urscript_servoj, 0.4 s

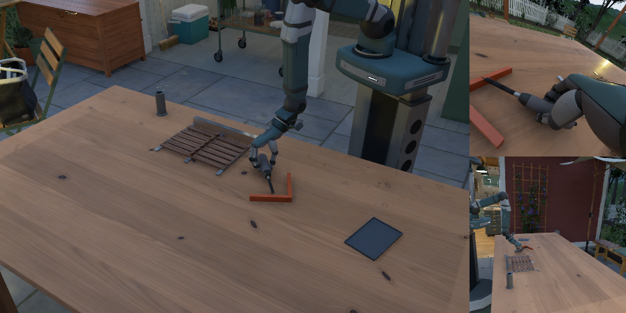R joints 1 60 124 -45 31, 525 23 25, 15 31 -94, 90 -43 0, 20, tips 16 27 124, 21 63 125, 5 61 125. Torso joints 711. Base. Camera 1239 1015 880, -43 -71 -55, -85 52 -1
servoj([0.0150, 1.0452, 2.1642, -0.7890, 0.5472])
rq_move(201)
set_thumb([0.016, 0.027, 0.124])
set_index([0.021, 0.063, 0.125])
set_middle([0.005, 0.061, 0.125])
set_torso([0.711])
set_base([0.000, 0.000, 0.0000])

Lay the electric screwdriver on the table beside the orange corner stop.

servoj([0.0162, 1.0499, 2.1616, -0.7907, 0.5455])
rq_move(241)
set_thumb([0.020, 0.054, 0.115])
set_index([0.020, 0.043, 0.118])
set_middle([0.004, 0.054, 0.122])
set_base([0.000, 0.000, 0.0004])
